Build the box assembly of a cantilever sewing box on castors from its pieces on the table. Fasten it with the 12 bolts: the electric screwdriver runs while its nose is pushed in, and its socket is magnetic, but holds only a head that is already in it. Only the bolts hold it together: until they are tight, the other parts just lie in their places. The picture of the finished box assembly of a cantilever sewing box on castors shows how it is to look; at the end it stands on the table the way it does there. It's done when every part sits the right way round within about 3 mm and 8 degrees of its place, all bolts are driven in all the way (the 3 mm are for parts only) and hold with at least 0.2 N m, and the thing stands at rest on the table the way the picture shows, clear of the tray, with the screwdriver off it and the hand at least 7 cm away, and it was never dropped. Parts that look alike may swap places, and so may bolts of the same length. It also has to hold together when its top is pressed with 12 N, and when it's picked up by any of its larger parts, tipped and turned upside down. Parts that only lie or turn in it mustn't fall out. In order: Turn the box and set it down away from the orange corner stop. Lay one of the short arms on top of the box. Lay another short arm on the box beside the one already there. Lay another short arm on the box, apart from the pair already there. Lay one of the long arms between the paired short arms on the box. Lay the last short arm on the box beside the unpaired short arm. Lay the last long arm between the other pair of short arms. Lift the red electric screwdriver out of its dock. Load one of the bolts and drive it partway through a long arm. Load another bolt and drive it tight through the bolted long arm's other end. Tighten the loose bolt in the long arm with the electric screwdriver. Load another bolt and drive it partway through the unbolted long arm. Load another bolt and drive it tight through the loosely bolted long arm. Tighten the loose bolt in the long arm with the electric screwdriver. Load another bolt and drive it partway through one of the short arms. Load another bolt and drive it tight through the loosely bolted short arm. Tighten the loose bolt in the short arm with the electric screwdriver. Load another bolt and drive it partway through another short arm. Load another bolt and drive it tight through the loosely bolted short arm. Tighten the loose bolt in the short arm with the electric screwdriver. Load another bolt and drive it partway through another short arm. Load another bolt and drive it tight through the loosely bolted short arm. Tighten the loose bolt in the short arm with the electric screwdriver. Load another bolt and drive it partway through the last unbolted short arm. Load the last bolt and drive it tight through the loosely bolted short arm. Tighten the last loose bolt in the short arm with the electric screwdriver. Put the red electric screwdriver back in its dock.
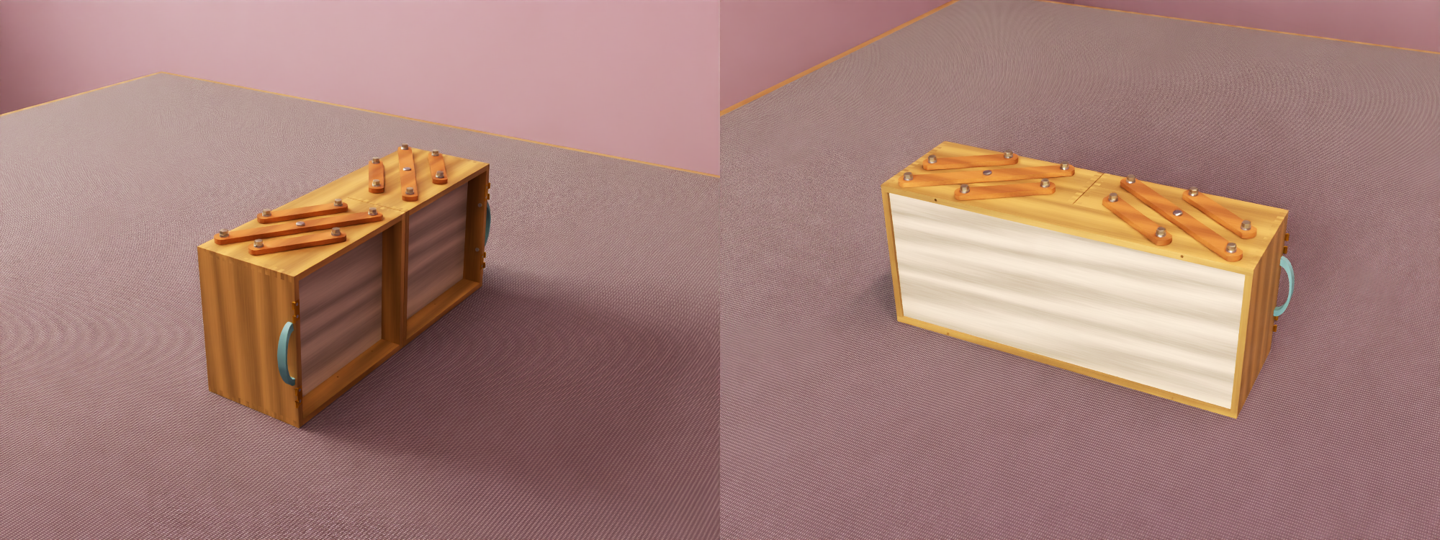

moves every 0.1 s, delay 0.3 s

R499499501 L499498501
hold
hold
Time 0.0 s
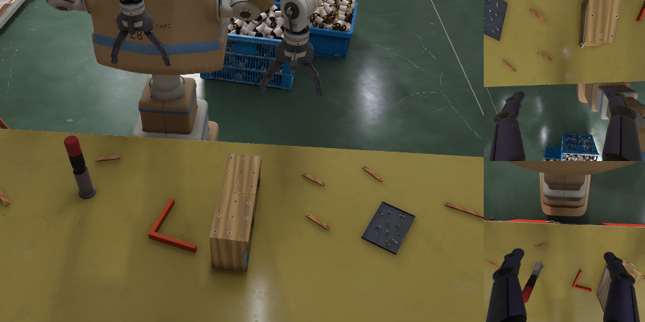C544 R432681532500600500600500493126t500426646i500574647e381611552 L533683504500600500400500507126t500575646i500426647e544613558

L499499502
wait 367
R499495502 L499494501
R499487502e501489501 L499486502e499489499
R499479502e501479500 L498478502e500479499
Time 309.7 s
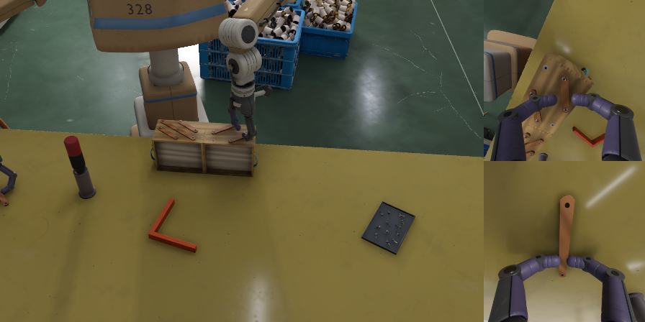C544 R333755472521595477575500566008t500486628i500511629e314655534 L502720502498600500550501413020t500519629i500482630e525630548

hold
hold
Ri500496498e502511502
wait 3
Rt500502499
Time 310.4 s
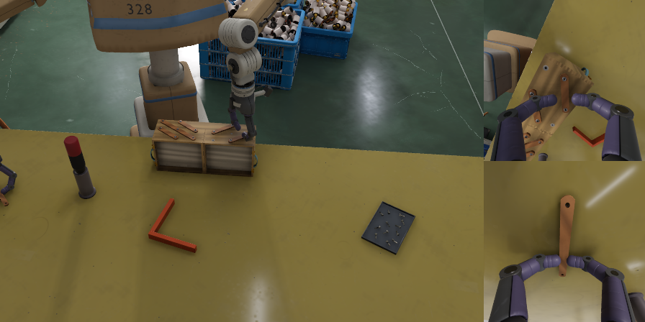C544 R333755472521595477575500566008t500487629i500511630e313657534 L502720502498600500550501413020t500519629i500482630e525630548

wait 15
R500498502 L500498502499500501500
R500496502 L500496502499500502500t500501501i500499501
R501491502 L500494503499501504500
R501486501t500503499i500495498 L499493504498501506500t500501500
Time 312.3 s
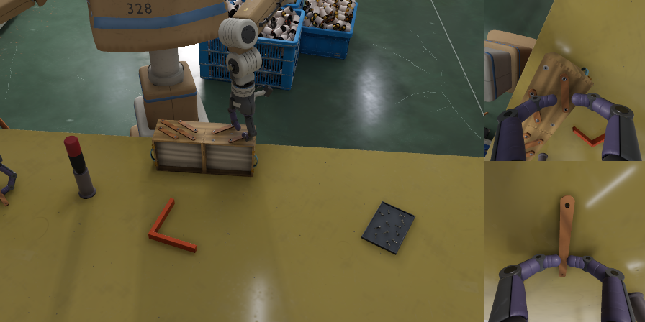C544 R333755472521595477575500566008t500487629i500511630e313658535 L502720502498600500550501413020t500519629i500482630e525630548

R505481502500498499500t500504499 L500492505497501508500t500501500i500499500
R509476503500497497500t500504498i500494497 L500490505497502510500t500501500i500499500
R515472505500495494500t500505497i500493496 L500489505497502511500
R519471507500494492500t500505497i500492496 L499489505497502510500t500501500i500498500
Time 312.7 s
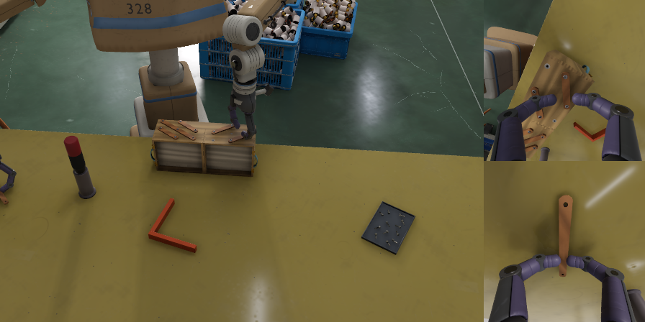C544 R333752472521595477575500566007t500487629i500510630e313656536 L501718502493600498549501413021t500519630i500481631e530630550

R522470508500493491500 L499489505497502510500i500499500
R522469508500493490500 L499490505497501510500t500501500i500498500
R523469508500492490500 L499490505497501511500t500501500
R524469507500492490500 L500490505497502511500t500501500
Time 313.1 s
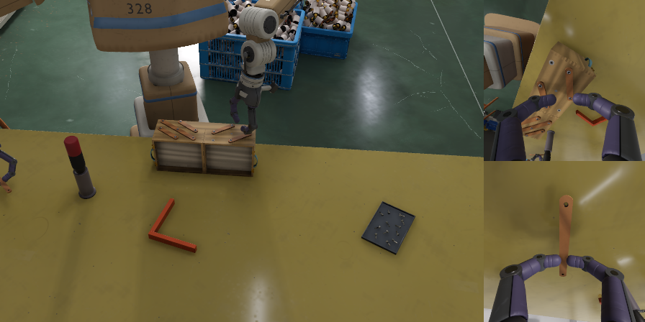C544 R339742473529593478570495571007t500487630i500511630e310652538 L500714504479598493546504411023t500520630i500480631e540629554

R526470507500492490500 L500489505497502511500t500501500
R527470508500492489500 L500490505497502510500t500501500i500499500
R527471509500492489500 L499490505497501510500t500501500
R527472509499493490500 L498490505497501510500t500501500
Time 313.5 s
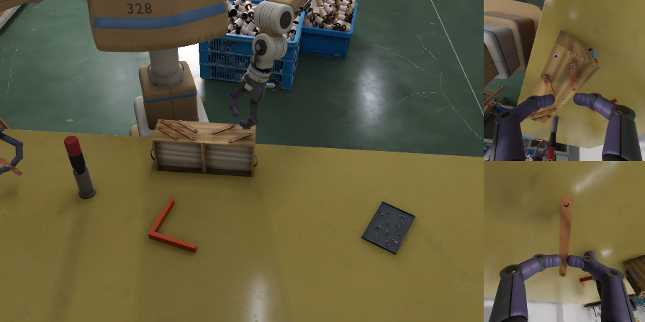C544 R349729476543588482561486578007t500487630i500510630e308649540 L499710505465593489544506410026t500521630i500479631e549631560

R528472508499493490500 L499490505497501510500t500501500
R528472507499493489500 L500489505496502510500e512504512
R529472507499493489500 L500489505496502511500
R529473507499493490500 L499490505497501511500
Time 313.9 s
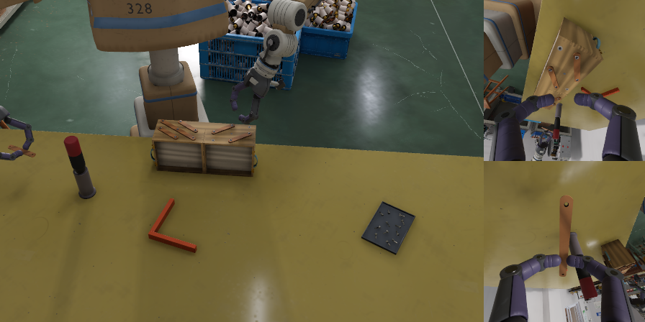C544 R360717480557581487550478584007t500487630i500510630e307647542 L498706506452587486541508409028t500522630i500478631e555633565

R530473508498493489500 L498491505497501510500
R531475509498493489500 L498490504496501510500
R530475510498494489500 L498490505496502510500
R530475510498494489500 L499490505496501511500
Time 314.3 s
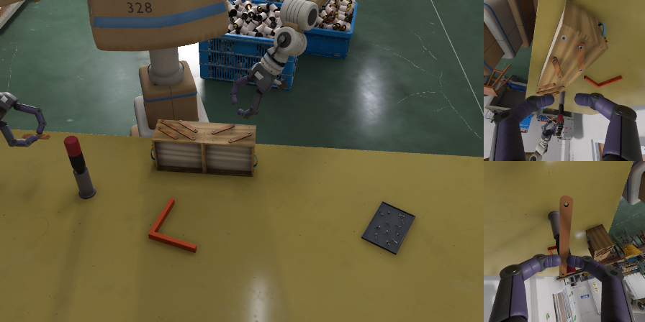C544 R372706482569572492538473588007t500487630i500510630e307646541 L497702508440578483538509408028t500523630i500478631e561636571

R530476510498494489500 L499490505496501510500
R531477509498494489500 L499490505496501510500
R533477509497494488500 L498490505496501510500
R532477509497494488500 L498490505496501510500
